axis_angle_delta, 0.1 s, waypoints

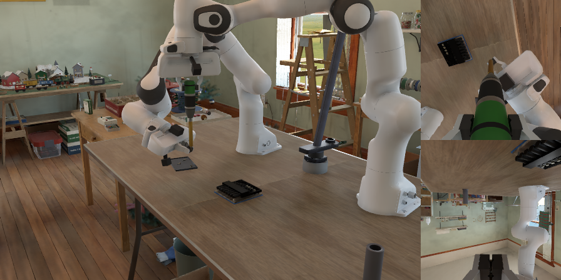R 575 -29 192, -43 82 -37, -88 -47 0, 3. L 567 -19 406, 1 1 -100, 96 -27 1, 35. Camera 1202 1146 635, -50 -82 -30, -85 52 -2

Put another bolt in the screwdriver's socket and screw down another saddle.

right position: -0.2 0.1 0.1; rotation: -0.05 -0.42 0.90 0.7; gripper: 0.0
left position: -0.1 0.0 0.1; rotation: 0.80 0.60 0.00 0.5; gripper: 0.0
